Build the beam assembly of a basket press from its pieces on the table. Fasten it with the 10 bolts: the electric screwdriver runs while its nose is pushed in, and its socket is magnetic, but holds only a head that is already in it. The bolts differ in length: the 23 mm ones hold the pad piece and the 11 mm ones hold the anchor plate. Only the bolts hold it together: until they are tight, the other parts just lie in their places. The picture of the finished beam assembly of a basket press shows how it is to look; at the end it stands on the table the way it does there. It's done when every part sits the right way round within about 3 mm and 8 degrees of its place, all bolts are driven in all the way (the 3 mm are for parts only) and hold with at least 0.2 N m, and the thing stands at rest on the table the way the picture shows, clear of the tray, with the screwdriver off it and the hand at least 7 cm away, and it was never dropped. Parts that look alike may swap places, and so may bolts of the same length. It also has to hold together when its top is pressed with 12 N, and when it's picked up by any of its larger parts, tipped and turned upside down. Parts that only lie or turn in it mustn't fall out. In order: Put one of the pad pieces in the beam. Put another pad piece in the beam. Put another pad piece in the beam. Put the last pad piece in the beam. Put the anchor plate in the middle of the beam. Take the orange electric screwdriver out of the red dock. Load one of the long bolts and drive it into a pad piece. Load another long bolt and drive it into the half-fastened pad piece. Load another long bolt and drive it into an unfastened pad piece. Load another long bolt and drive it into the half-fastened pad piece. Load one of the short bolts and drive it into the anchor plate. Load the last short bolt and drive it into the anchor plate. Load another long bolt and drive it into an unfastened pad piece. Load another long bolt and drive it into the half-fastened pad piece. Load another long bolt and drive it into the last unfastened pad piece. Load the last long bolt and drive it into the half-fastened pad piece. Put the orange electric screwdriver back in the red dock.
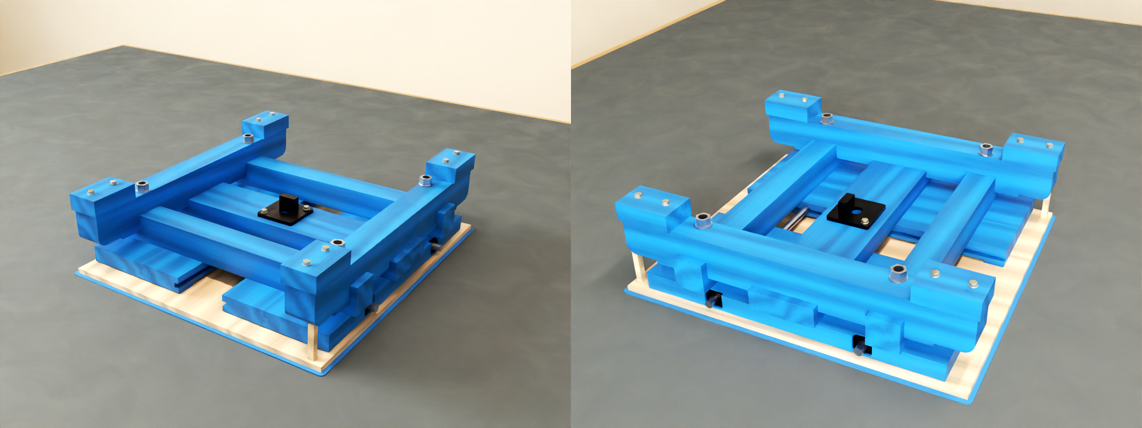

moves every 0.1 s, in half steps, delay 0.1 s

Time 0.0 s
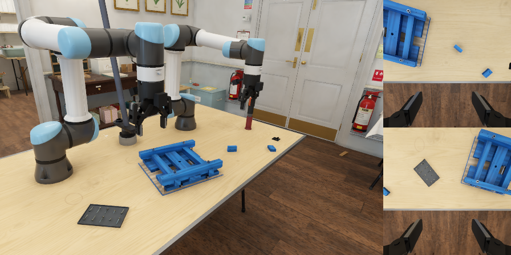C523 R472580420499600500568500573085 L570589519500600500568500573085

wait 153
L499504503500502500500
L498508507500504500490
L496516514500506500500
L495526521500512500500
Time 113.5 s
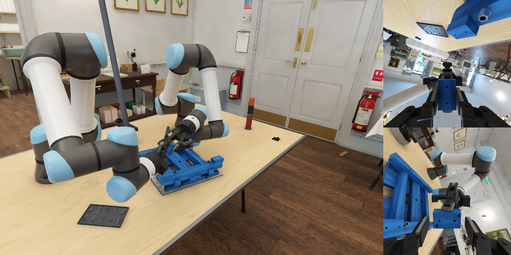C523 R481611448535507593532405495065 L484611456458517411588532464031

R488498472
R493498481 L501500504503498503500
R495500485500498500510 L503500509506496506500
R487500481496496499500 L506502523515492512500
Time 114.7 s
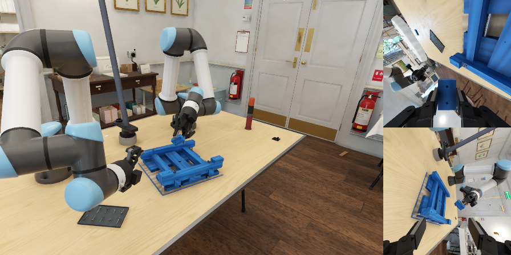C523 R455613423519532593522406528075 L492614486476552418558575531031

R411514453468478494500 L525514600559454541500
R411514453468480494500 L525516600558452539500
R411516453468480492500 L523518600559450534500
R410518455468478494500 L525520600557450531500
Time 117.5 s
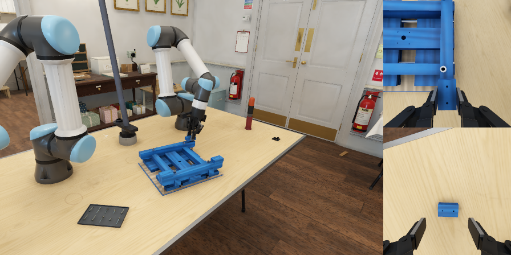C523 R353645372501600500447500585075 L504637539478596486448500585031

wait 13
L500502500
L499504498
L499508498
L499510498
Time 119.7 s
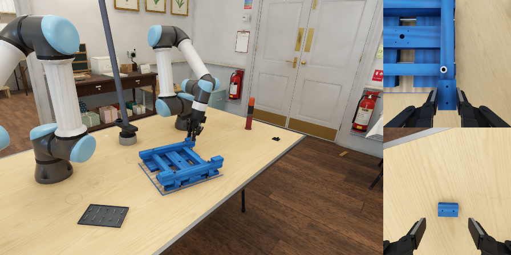C523 R353645372501600500447500585075 L504639538477596486448500585031

L500506500
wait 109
R500500500500506500500 L501504502
R500502500500514500500 L501502502
R500504500500528500481 L501500502500500500515
R500506500500544500500 L501500502500500500510
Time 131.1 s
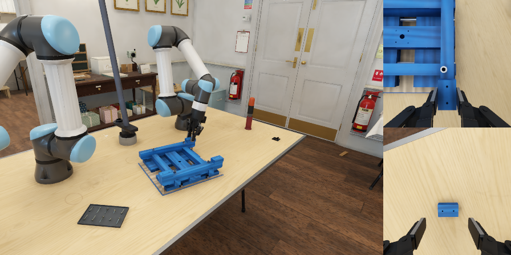C523 R353645372500600500457500590075 L504639539477596486448500585032

R501506502500562500500
R501508502500574500500
R501508502500580500500 L500498500
R501510502502584499500 L500492500
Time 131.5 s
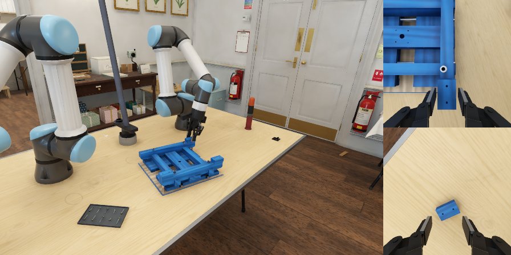C523 R353647373500600500509500600056 L505639539477596486448500585041

R501508502500582500500 L502482499497502499500
R501508502500582500500 L503468497493508498500
R502510499499578498500 L505456483483518495500
R502516499499570498500 L504450464474528492500
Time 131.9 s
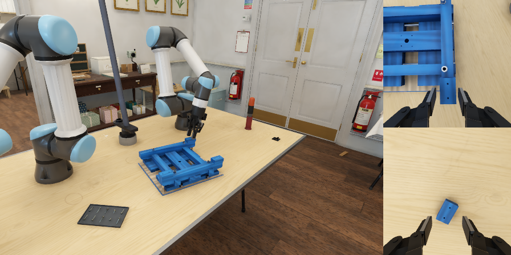C523 R354649373501600500565500576056 L505633537478596481454507588041

R501522502500558500500 L505450441464540489500
R499528503500540500500 L502460421455550486500
R498530501500522500500 L499472407449556486500
R500526500500508500500 L499482401446558485500
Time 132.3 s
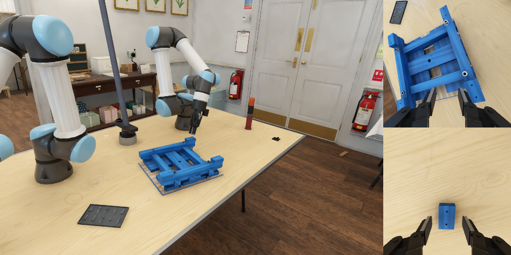C523 R353655373500600500586500551056 L506624521477589460489539592041

R500520500 L498488399446558485500
R500514500 L494492400446558485500
L495496408449552488500
R500502500 L495500421456544490500
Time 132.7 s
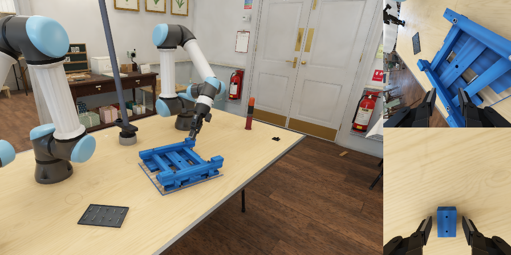C523 R354658373500600500586500550056 L505622500465573442530568567041

R500500500500500500467 L498502441468532492500
L499500466480518497500
L500500483487510500500
hold
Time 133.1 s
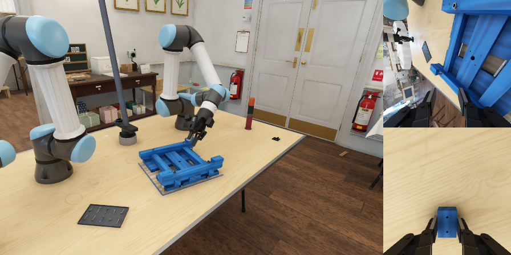C523 R354658373500600500586500550032 L505622491457565437543576549041

hold
hold
L500500500
hold
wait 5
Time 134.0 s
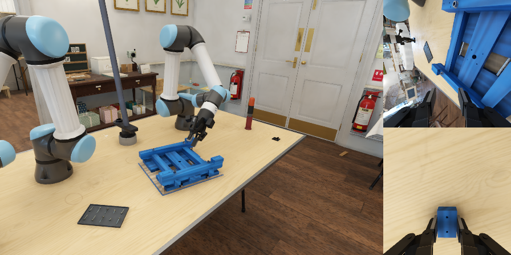C523 R354658373500600500586500550031 L505622491457564437542577548041

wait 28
R500498500
R500494500
R501486502
R504474505501500497500
R512460511503500497500
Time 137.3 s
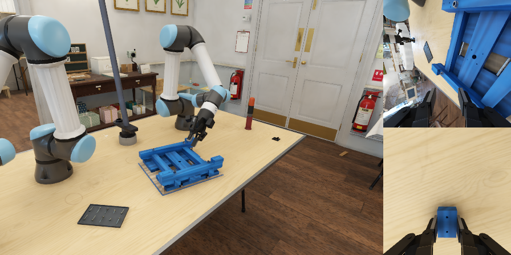C523 R354655374501600500586499550031 L505622491457564437542577548041

R524450521504498494500
R538450535508496493500
R553452549509496490500
R566456560511496488500
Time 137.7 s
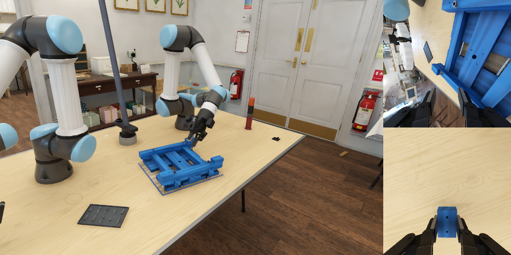C523 R362645381506600505585493552031 L505622491457564437542577548041

R569462565512496487500
R573468568512496487500
R573472568512496487500
R573474568512496487500
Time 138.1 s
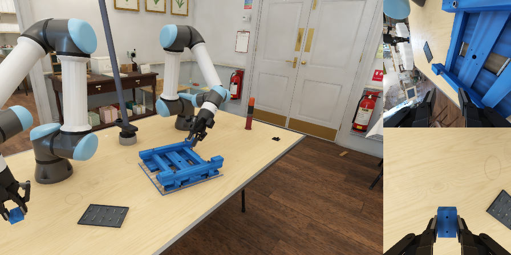C523 R377637396514598512583482553031 L505622491457564437542577548041

R572474566514496486500
R572474566512494487500
R573476568512494485500
R575476569512496485500
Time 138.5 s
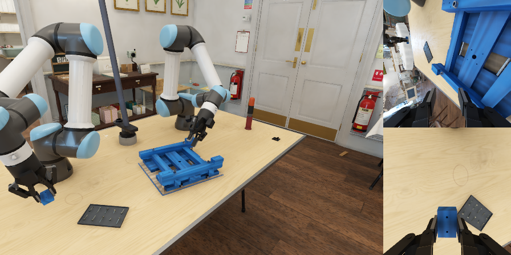C523 R393632411521595521579471554031 L505622491457564437542577548041

R573478568512496487500
R573478568512496487500
R575478567512496487500
R575478569512496485500
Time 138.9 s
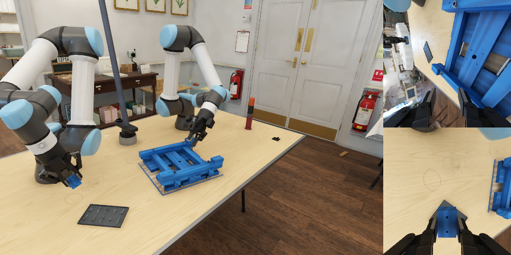C523 R408627425528592529574460554031 L505622491457564437542577548041

R575480567512496485500
R575480569512496485500
R575480567512496487500
R576480571512496487500
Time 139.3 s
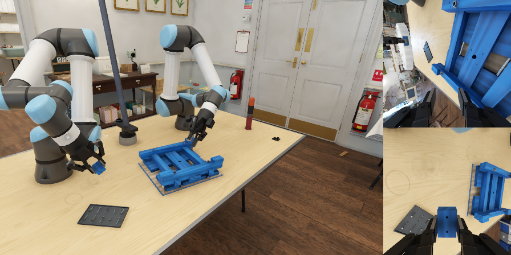C523 R424622440535586537569450552031 L505622491457564437542577548041

R573482568512496485500
R575482569512496485500
R573482568512496485500
R572482566512496485500
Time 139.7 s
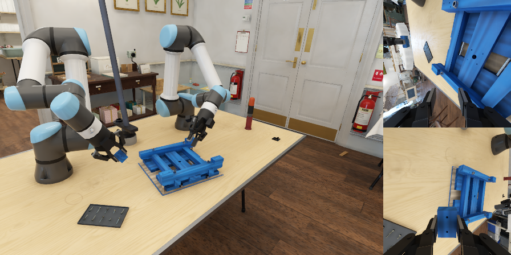C523 R440619455540580545563440550031 L505622491457564437542577548041

R572482566512496485500
R573484570512496485500
R575484569510498486500
R575484567510498486500
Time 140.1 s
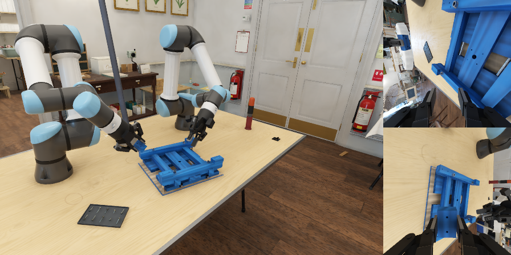C523 R456615470545573551556432547031 L505622491457564437542577548041

R573484568512496485500
R567484563512496487500
R556486550509498488500
R542492536507500491500
